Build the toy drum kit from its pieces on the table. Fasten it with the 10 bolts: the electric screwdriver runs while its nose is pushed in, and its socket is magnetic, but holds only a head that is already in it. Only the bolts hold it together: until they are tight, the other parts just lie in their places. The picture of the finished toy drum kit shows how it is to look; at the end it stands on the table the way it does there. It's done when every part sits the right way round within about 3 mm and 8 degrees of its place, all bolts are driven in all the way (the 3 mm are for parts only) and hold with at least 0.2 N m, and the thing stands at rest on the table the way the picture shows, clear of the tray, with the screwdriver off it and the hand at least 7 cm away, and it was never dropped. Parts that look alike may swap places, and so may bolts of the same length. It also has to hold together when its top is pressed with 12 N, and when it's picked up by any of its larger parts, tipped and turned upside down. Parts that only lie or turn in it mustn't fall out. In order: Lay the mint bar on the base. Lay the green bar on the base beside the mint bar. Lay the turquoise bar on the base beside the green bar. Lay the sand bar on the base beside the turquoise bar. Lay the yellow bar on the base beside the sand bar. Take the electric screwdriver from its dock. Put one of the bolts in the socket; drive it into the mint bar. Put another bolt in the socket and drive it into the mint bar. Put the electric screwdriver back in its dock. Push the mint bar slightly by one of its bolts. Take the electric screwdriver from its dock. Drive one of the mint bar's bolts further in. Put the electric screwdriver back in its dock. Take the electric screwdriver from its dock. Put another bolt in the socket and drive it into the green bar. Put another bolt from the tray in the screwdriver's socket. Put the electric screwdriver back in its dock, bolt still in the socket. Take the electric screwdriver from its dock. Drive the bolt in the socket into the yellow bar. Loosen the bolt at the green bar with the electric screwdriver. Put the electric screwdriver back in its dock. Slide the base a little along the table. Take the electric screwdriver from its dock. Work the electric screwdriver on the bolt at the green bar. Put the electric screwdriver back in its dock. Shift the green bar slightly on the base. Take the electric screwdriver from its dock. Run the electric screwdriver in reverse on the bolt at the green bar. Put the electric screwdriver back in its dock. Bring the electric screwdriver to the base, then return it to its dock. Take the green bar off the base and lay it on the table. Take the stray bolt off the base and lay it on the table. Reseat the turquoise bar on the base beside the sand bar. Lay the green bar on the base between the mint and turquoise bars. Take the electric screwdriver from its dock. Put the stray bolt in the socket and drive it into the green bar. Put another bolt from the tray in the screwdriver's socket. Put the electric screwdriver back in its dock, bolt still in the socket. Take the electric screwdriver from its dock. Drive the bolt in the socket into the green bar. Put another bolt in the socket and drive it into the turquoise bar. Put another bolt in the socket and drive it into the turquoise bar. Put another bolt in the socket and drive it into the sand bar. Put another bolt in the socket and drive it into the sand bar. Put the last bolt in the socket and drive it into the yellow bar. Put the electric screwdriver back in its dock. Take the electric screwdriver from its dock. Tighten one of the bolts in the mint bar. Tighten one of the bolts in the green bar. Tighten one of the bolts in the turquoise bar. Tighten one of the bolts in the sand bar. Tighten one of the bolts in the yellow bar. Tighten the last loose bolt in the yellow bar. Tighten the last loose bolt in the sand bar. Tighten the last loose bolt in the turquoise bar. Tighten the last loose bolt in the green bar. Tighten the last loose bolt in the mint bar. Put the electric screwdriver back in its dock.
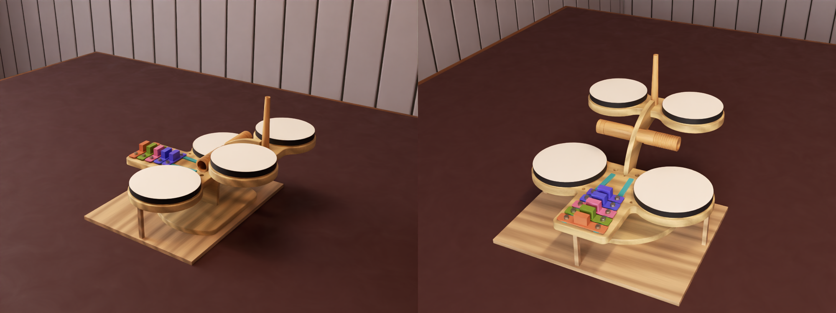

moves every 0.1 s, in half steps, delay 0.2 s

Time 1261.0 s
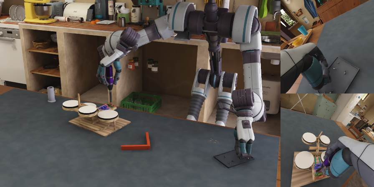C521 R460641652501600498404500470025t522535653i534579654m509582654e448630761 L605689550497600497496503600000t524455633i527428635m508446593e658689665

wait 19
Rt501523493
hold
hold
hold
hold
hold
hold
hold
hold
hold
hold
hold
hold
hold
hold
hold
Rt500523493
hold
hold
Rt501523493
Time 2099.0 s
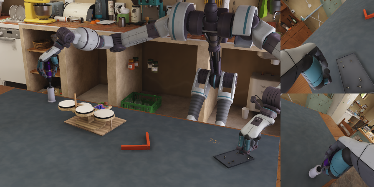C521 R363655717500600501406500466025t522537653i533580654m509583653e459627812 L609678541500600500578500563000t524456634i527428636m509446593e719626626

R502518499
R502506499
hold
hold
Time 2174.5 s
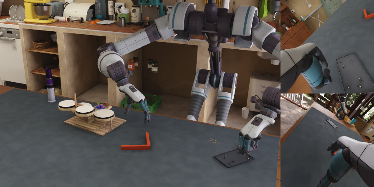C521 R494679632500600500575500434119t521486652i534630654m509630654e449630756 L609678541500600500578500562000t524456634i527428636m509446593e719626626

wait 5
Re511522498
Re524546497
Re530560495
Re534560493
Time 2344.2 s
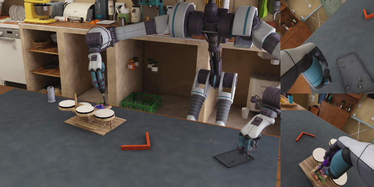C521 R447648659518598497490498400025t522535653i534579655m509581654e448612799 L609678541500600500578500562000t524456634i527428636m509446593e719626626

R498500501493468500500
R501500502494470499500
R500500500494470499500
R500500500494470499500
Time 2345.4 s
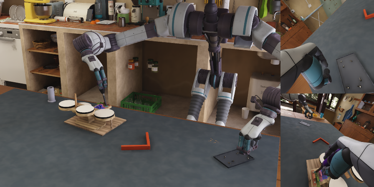C521 R447648660521598496533489406025t522535653i534579655m509581654e449622792 L609678541500600500578500562000t524456634i527428636m509446593e719626626

hold
hold
R500498500
hold
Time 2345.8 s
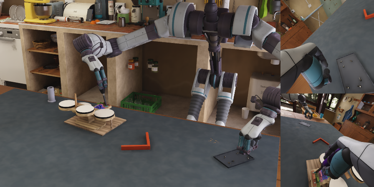C521 R447648660521598496533489406025t522535653i534579655m509581654e452630789 L609678540500600500578500562000t524456634i527428636m509446593e719626626

hold
hold
hold
hold
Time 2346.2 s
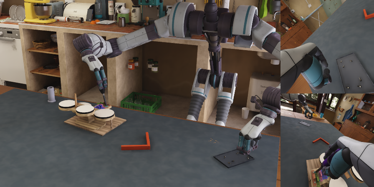C521 R447648660521598496533489406025t522535653i534579655m509581654e452630789 L609678541500600500578500563000t524456634i527428636m509446593e719626626

hold
hold
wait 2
R498498501498494501500
R498498501497488499500
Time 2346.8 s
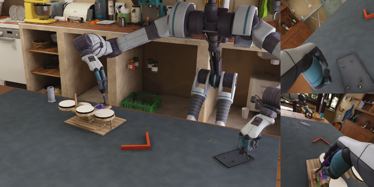C521 R447648660521598496533489406025t522535653i534579655m509581654e452630788 L609678541500600500578500562000t524456634i527428636m509446593e719626626

R498496501497486499500
R500496500497486499500
R500496500497486499500
R500494500497486499500
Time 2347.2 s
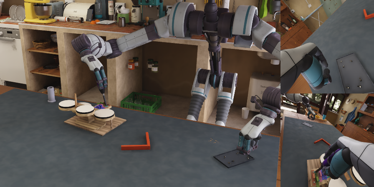C521 R447648660521598496541488409025t522535653i534579655m509581654e452631786 L609678540500600500578500563000t524456634i527428636m509446593e719626626

R500494500496486500500
R501494502497486502500
R501494502498488501500
R500494500497488499500
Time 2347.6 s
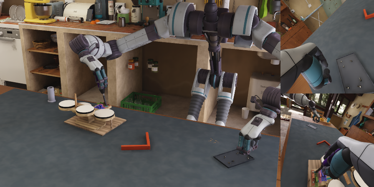C521 R447648660522598496550485414025t522535653i534579655m509581654e452632783 L609678540500600500578500563000t524456634i527428636m509446593e719626626

R500494500497486499500
R498496501497486499500
R498496501497486499500
R500494500497486499500
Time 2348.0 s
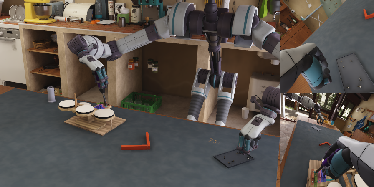C521 R447648660522597496558483421025t522535653i534579655m509581654e452633780 L609678540500600500578500563000t524456634i527428636m509446593e719626626

R500494500498486501500
R500492500498486501500
R498492501497486499500
R498494501497486499500
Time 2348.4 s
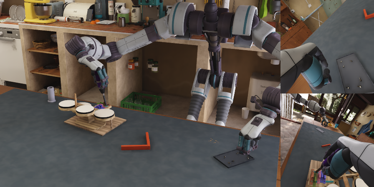C521 R447647660522597496565482426025t522535653i534579655m509581654e451634777 L609678540500600500578500563000t524456634i527428636m509446593e719626626

R498494501497486499500t501522493
R501494502497486499500
R500492500496488500500
R500492500497488502500t501523493
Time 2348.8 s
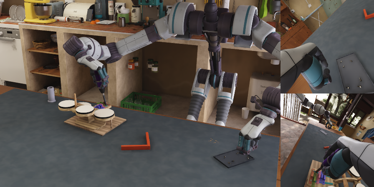C521 R447647660523597496573480435025t522535653i534579655m509581654e451634773 L609678540500600500578500563000t524456634i527428636m509446593e719626626

R500492500498492501500m500487494
hold
hold
hold
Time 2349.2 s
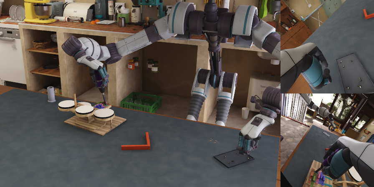C521 R447647660523597496577480439025t522535653i534579655m509581654e451635771 L609678540500600500578500563000t524456634i527428636m509446593e719626626

hold
Ri498489496
hold
hold
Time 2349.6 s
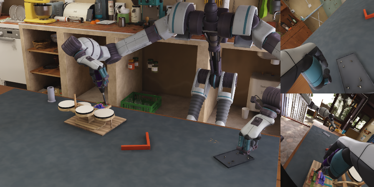C521 R447647660523597496577480439025t522535653i534579655m509581654e451635771 L609678540500600500578500562000t524456634i527428636m509446593e719626626

Rt501524493
Rt501525492
R501498502
R501500502
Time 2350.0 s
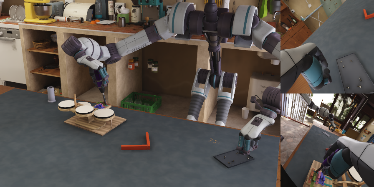C521 R446647660523597496577480439025t522535653i533579654m509581653e451634771 L609678540500600500578500562000t524456634i527428636m509446593e719626626

R503502501
R503502501
hold
Rm500486494
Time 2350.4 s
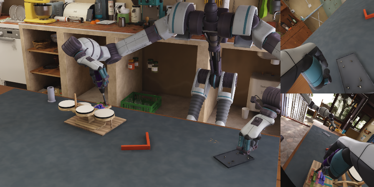C521 R447647660523597496577480439025t522535653i533579654m509581653e451635772 L609678541500600500578500562000t524456634i527428636m509446593e719626626

Rt502525492
hold
hold
Rm499487494
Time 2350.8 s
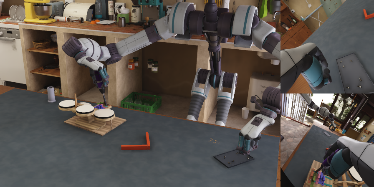C521 R447648660523597496577480439025t522535653i533579654m509581653e451635772 L609678541500600500578500563000t524456634i527428636m509446593e719626626

hold
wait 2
R499496498
R499496498501504497500
R500494500502510499500
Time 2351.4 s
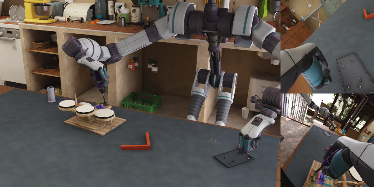C521 R447648660523597496577480439025t522535653i533579654m509581653e451635772 L609678541500600500578500562000t524456634i527428636m509446593e719626626

R500494500500502500500m500486494
R500494500497492499500
R499494498497498499500
R498494501502510499500
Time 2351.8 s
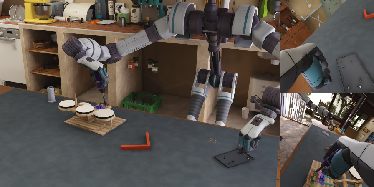C521 R447647660523597496576480439025t522535653i533579654m510581653e451635771 L609678541500600500578500563000t524456634i527428636m509446593e719626626

R499496503502506499500
R501496502497492499500m499487495
R502496499498494501500
R499496498503508501500
